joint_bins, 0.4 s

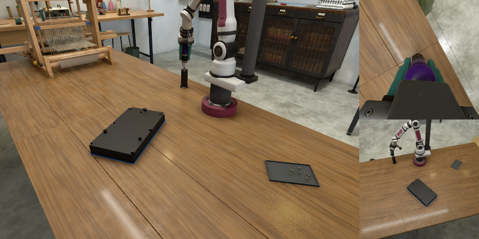R joints 94 3 134 -29 33 39, -61 -322 173, -18 -26 -95, -82 57 0, 34. Camera 803 615 538, -57 -64 -52, -75 66 1

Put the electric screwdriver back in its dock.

128 133 130 125 120 136 78
